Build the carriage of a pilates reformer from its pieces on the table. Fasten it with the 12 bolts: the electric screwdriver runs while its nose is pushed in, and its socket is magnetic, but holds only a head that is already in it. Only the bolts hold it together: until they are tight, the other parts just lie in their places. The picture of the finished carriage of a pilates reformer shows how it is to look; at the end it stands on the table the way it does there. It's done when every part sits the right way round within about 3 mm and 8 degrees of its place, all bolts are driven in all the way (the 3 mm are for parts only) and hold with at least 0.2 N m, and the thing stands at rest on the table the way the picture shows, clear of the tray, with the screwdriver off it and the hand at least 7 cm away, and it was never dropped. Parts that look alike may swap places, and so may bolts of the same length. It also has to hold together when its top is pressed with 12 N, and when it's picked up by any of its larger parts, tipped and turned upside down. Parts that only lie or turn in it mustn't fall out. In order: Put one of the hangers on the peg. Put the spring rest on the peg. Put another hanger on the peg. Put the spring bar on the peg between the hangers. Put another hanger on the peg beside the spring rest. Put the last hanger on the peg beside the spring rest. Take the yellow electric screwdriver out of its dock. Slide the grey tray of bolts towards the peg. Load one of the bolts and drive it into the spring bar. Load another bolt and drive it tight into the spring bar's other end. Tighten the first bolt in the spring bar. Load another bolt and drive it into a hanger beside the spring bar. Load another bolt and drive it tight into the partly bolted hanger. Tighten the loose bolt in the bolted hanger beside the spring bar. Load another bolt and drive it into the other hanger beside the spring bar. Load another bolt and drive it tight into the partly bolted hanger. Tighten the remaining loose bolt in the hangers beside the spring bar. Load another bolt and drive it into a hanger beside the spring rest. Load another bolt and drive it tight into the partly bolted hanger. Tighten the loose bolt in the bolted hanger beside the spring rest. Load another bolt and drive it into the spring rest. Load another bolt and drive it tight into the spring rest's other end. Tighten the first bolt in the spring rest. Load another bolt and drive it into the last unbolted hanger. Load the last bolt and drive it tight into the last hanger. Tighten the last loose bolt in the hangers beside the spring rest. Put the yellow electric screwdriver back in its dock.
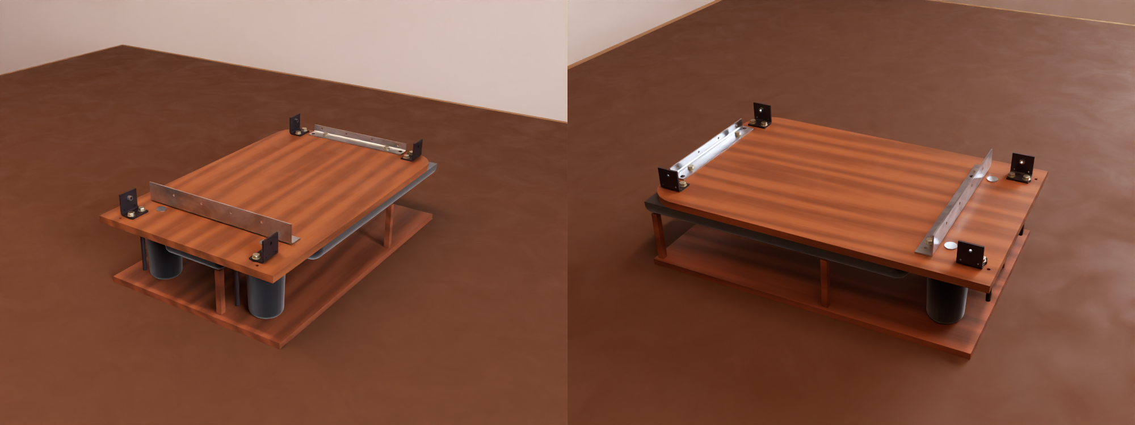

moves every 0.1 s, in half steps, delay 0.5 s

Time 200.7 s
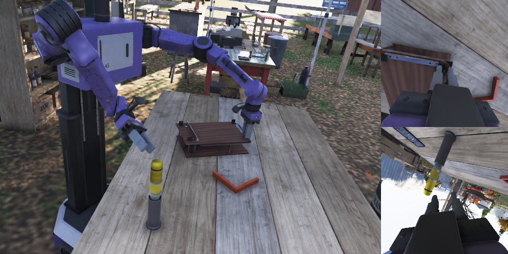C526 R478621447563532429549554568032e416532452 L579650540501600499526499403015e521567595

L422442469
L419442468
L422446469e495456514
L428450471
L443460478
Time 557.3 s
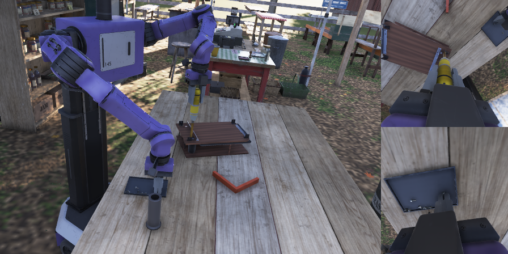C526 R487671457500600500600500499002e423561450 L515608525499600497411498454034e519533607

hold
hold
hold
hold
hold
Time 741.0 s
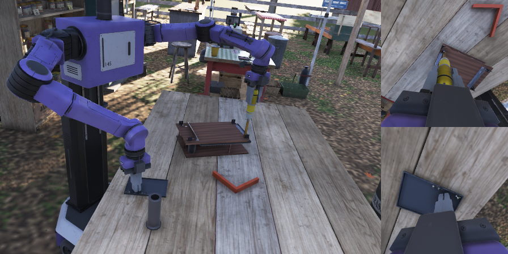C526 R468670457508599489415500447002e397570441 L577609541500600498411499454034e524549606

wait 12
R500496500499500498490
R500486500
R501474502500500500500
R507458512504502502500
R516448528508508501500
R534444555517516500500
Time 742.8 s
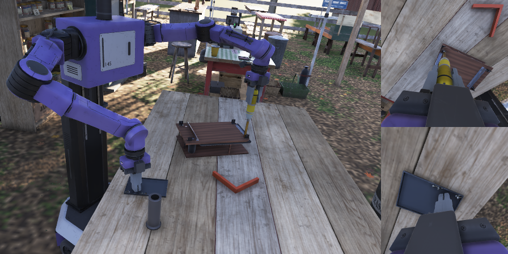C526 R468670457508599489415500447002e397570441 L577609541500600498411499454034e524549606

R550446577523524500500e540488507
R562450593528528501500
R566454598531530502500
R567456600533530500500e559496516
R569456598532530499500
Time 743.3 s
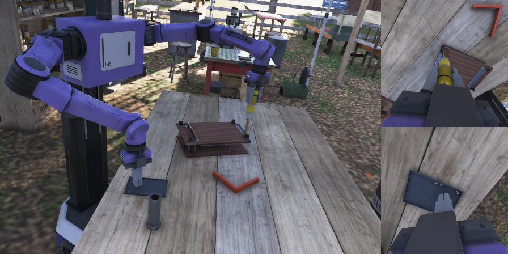C526 R469664459508599490415501448001e396567441 L577609541500600498411499454034e524549606

R569458598530532500500e556504521
R569462598530532500500
R570468600533532500500
R572474599533532500500e556514528
R574476599532532499500
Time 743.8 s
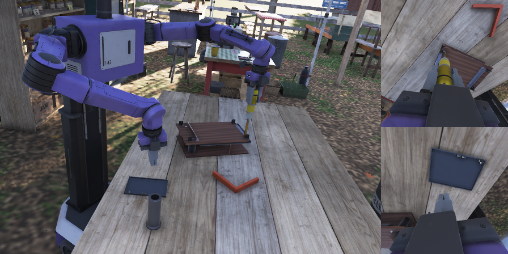C526 R482653478507599509406509468001e407564443 L577609541500600498411499454034e524548606

R574480599532532499500e552526533
R576482601532532499500
R574484602534532499500
R576488601533532498500e550530543
R574492599532532499500
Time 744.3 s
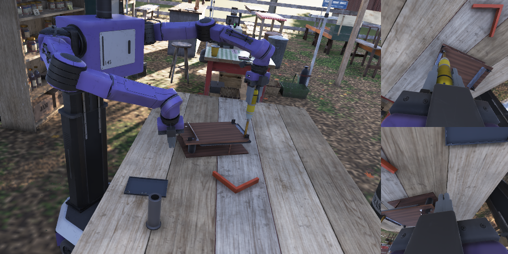C526 R497645500511595530401513494001e420565449 L577609542500600498411499454034e524548606

R576496598532532499500e544540549
R575500596532532499500
R575506596532534499500e539544558
R570510593529532498500
R554522572523526498500
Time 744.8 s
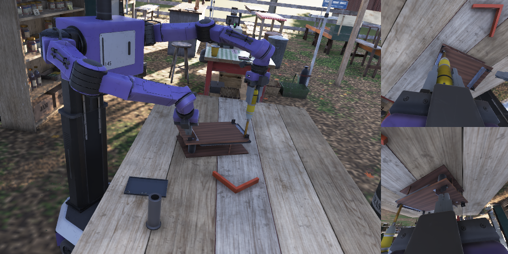C526 R514641523520585549403510521001e432570458 L577609542500600498411499454034e524549606

R535534546516516498500
R517546520
R506548505503504498500
R500538500e497528512
R499524498
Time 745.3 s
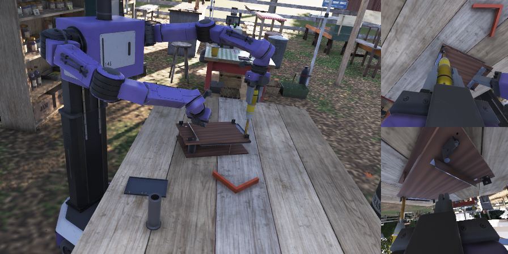C526 R531641545533572561411501546001e443578470 L577609541500600498411499454034e524549606

R499512498
hold
R500504500498500501500
hold
hold
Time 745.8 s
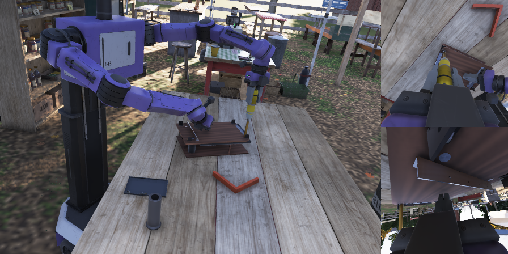C526 R535649551538567564415498552001e445586477 L577609541500600498411499454034e524549606

hold
hold
hold
hold
hold
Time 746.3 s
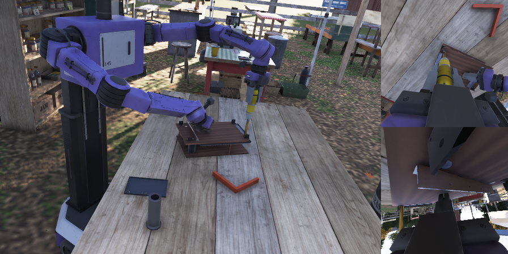C526 R535650551538567564415499552001e444586478 L577609541500600498411499454034e524548606

hold
hold
hold
hold
hold
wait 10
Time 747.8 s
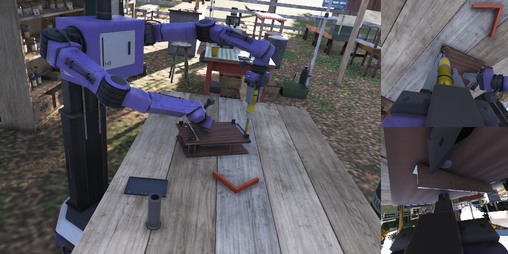C526 R535650551538567564415499552001e444586478 L577609541500600498411499454034e524548606

hold
hold
hold
hold
hold
hold
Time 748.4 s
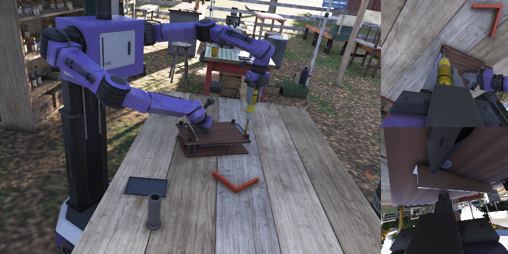C526 R535650551538567564415499552001e444586478 L577609541500600498411499454034e524548606

hold
hold
hold
hold
hold
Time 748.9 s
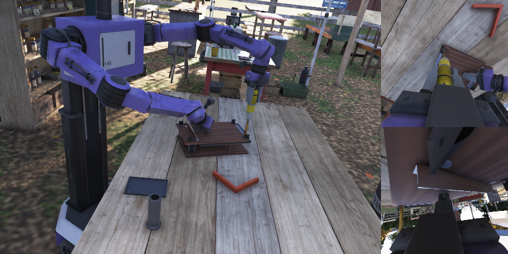C526 R535650551538567564415499552001e444586478 L577609541500600498411499454034e524548606

hold
hold
hold
hold
hold
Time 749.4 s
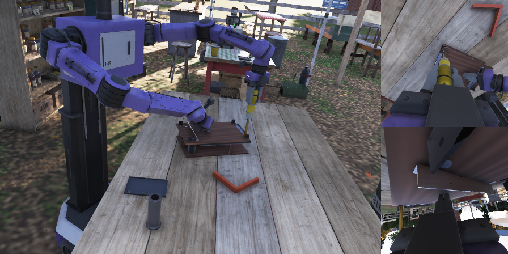C526 R535650551538567564415499552001e444586478 L577609541500600498411499454034e524548606

hold
hold
hold
hold
hold
hold
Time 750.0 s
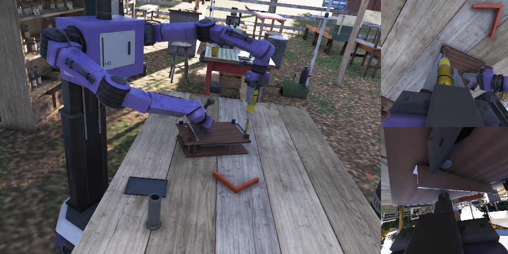C526 R535650551538567564415499552001e444586478 L577609541500600498411499454034e524548606

hold
hold
hold
hold
hold
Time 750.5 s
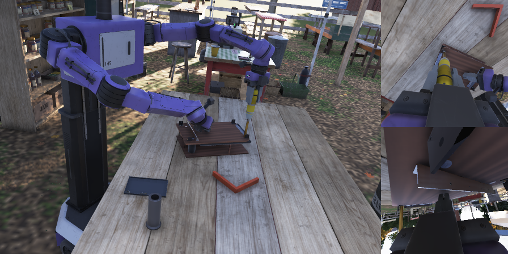C526 R535650551538567564415499552001e444586478 L577609541500600498411499454034e524548606

hold
hold
hold
hold
hold
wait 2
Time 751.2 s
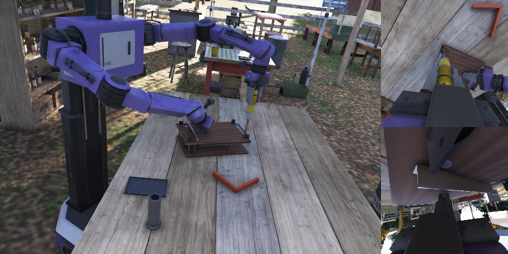C526 R535650551538567564415499552001e444586478 L577609541500600498411499454034e524548606

L500496500
L500490500
L498482501
L495464504
L490452510497500502500
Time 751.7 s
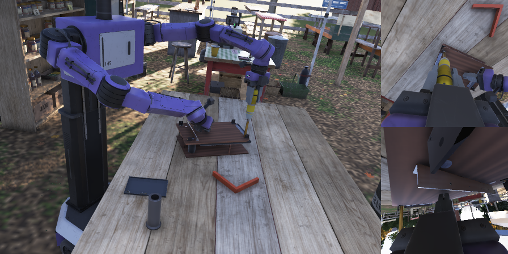C526 R535650551538567564415499552001e444586478 L577609541500600498411499454034e524548606

L471456524490500507500
L448470547483500510500e501488604
L426486565478500514500
L418494577475500516500
L415498576473500518500
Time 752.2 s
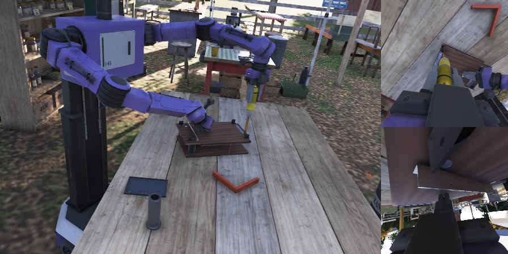C526 R536650551538567564415499552001e444586478 L577605542500600498411499454034e523547606

L412500573472500519500
R499504498 L414500572474500519500e458538627
L419500568476500518500
L438512547482500513500
L460524520489500508500
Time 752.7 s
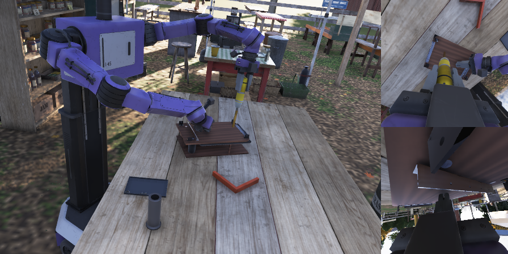C526 R536650551538567564415499552001e444587478 L564600553492598483412485455034e522545628

L479528498
L490524493
L495516494
L496510495
hold
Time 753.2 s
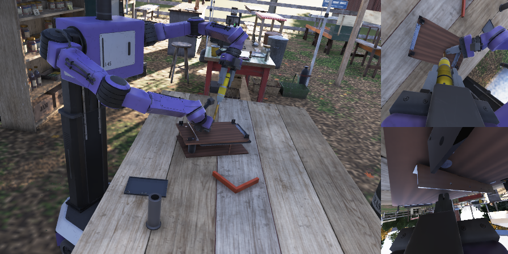C526 R536650551538567564415499553001e444587477 L547601567482592466415468459034e514552655

L498504497
hold
hold
hold
hold
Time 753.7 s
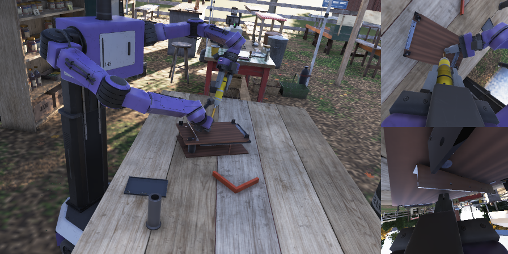C526 R536650551538567564415499552001e444587478 L545605566480592465415466459034e513553656

hold
hold
hold
hold
hold
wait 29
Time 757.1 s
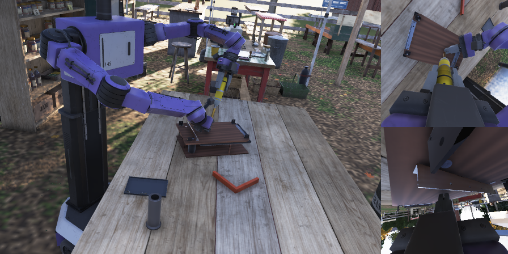C526 R536650551538567564415499552001e444587478 L545605566481592465415467459034e513553656

hold
hold
hold
hold
hold
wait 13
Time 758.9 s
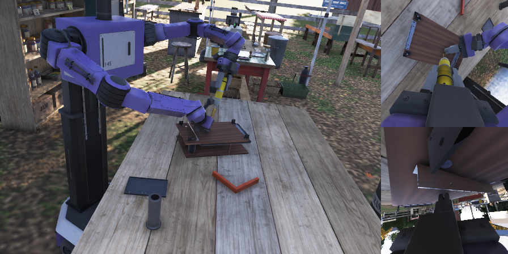C526 R536650551538567564415499552001e444587478 L545605566481592465415467459034e513553656

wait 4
L500504497498500501500
hold
hold
L499502498
hold
hold
hold
L499502496
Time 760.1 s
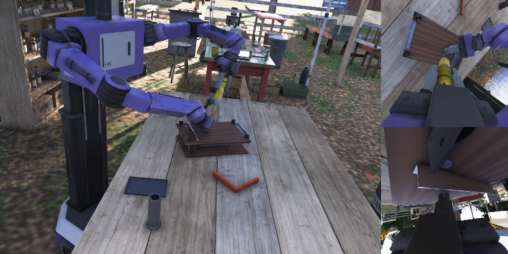C526 R536650551538567564415499552001e444587478 L545606566480592465415466459034e513553656

L498500494
L495498494
L495498494
L496500495
L496504495
L496508495
L496512495
L498510494
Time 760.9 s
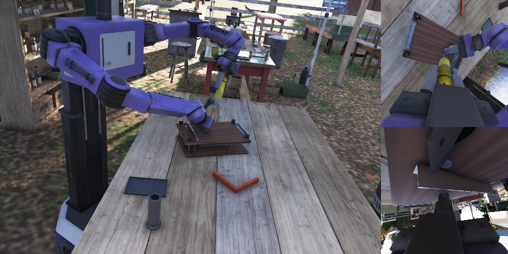C526 R535650551538567564415499552001e444587477 L545605566481592465415467459034e513553656

hold
R500502500 L500504497
R500498500 L500498500
L500496500
hold
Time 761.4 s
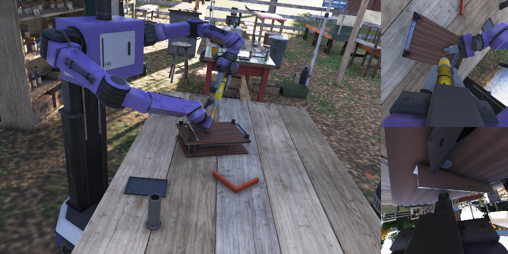C526 R535650551538567563415499553002e444587477 L544606566481592465415467459034e513553656

hold
hold
hold
hold
hold
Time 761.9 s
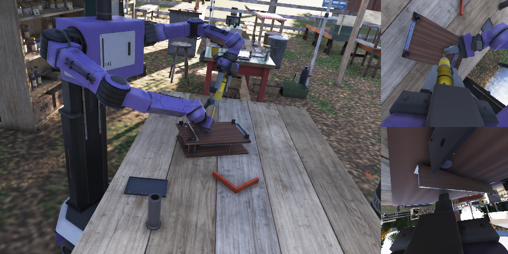C526 R535650551538567563415499552001e445586477 L545606566480592465415466459034e513553656

hold
hold
hold
hold
hold
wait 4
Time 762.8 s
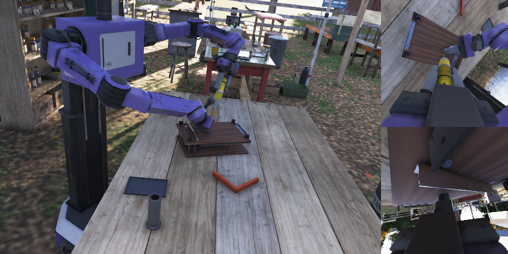C526 R535650551538567563415499552001e445586477 L545606565480592465415466459034e513553656

hold
hold
hold
hold
hold
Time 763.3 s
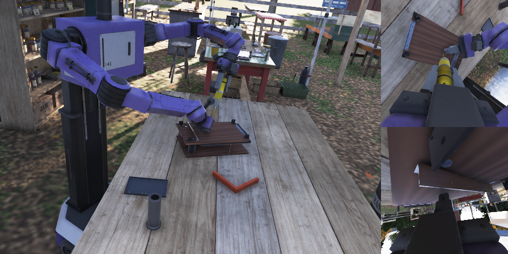C526 R535650551538567564415499552001e445586477 L545606565480592465415466459034e513553656

hold
hold
hold
hold
R500498500
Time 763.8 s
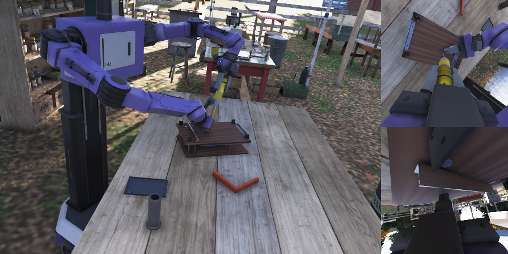C526 R535650551538567564415499552001e445586477 L545606565480592465415466459034e513553656

L498498501498500501500
hold
hold
hold
hold
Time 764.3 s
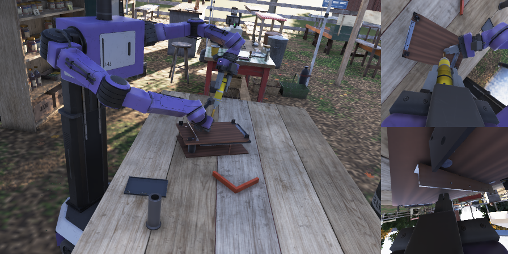C526 R535650551538567564415499552001e445586477 L545606565480592465415466459034e513553656

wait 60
R498500501500500500515
R498500501500500500512
hold
R499498498 L501492502
R498494494 L502484503
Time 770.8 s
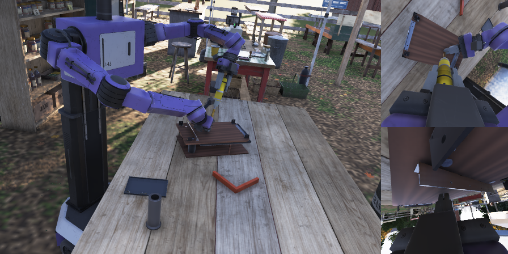C526 R536650551538567563415499552001e445586477 L545606566480591465415466459034e513553656

R492484486 L505472506
R486470478 L510460510
R478460464497498500500 L529456496506500495500
R470454453494496502503e477462450 L551458472514500492500
R457464432485492504500 L572468449520500487500
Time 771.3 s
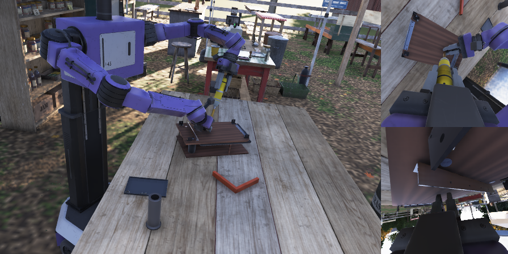C526 R536650551538567563415499552013e445586477 L545606566480591465415466460034e513553656

R447476410478488507494e464454442 L586476435524500485500e545464386
R440486393472484509500 L591486432525500484500
R435490386470482510500e456456448 L590496430525500484500
R434496385468482511500 L587508432524500482500
R434500385468484511500e455462456 L588514434524500482500
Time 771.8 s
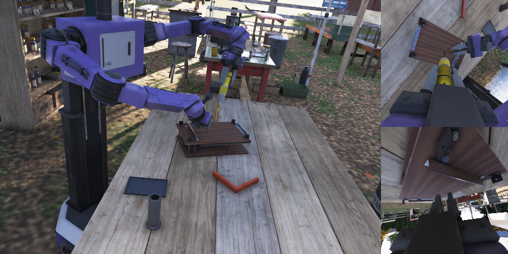C526 R531643544537569562414500551016e442581470 L551598564482594469414470458034e515550653

R434506385468484511500 L572524443521500484500
R434510385468482511503e454472465 L553534458514500489500
R434514385468482511500 L530538473508500491500
R434516389467482510494e457480472 L514538489
R436520391469484508500 L505530496
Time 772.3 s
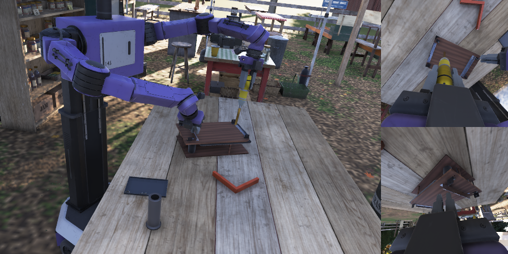C526 R518640520526583549409504541011e433570458 L571597550493599488412488454034e523543624

R434524389469484508500 L501522502500500500500
R435528386470484510500e457488480 L500510500
R435532386468484511500
R436538388468484511500e462502483
R439542388470484510495
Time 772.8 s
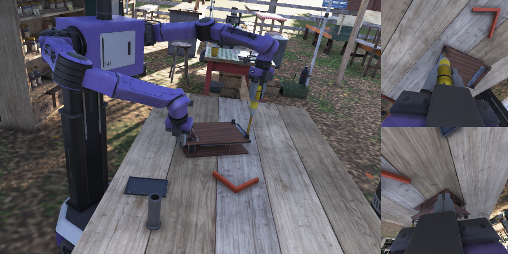C526 R504643495515594531404506528005e422563450 L580605542500600497411499454034e523547604

R438548391470484510500
R436550395470484510500e467510490
R443550408473486508500
R455554424479490506500
R473548450485494504500
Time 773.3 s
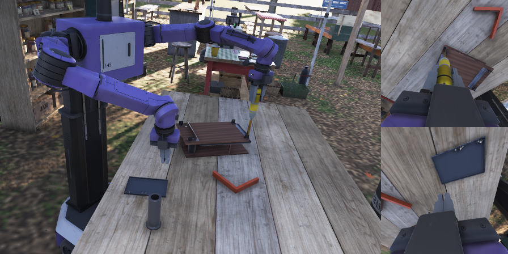C526 R490649471506599510401505515005e413561445 L580607542500600497411499454034e523549603

R488542477
R495526494
R500512500
hold
hold
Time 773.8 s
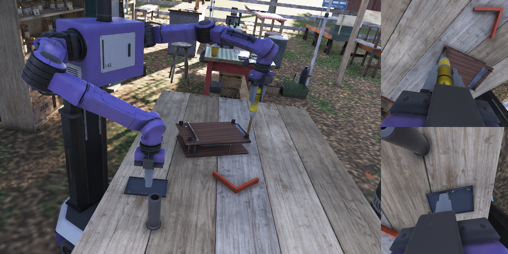C526 R478661450501600492400501505000e406563443 L580607542500600497411499454034e523550603

hold
hold
hold
hold
hold
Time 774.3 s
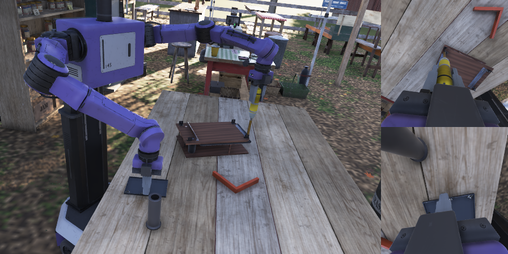C526 R477665448500599489400500504000e407565443 L580607542500600497411499454034e523550603

hold
hold
hold
hold
hold
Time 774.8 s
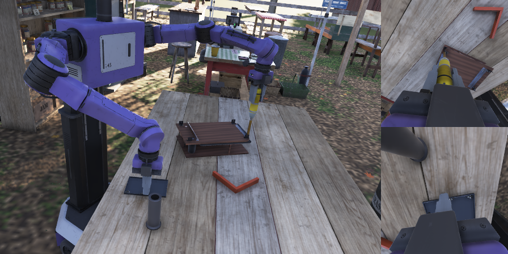C526 R477665448500599489400500504000e407565443 L580607542500600497411499454034e523550603

hold
hold
hold
hold
hold
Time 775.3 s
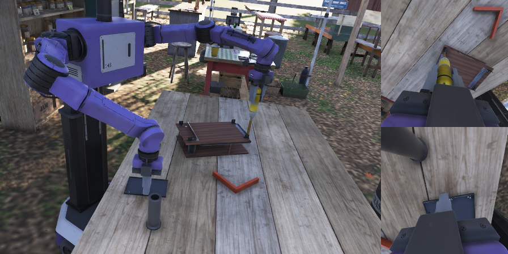C526 R477665448500599489400500504000e407565443 L580607542500600497411499454034e523550603

hold
hold
hold
hold
hold
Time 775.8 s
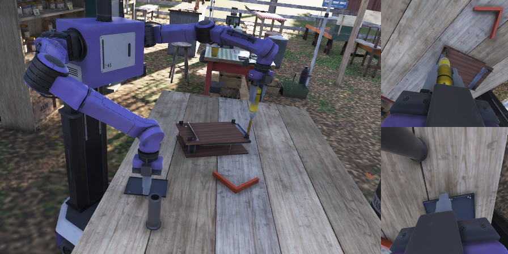C526 R477665448500599489400500504000e407565443 L580607542500600497411499454034e523550603

hold
hold
hold
hold
hold
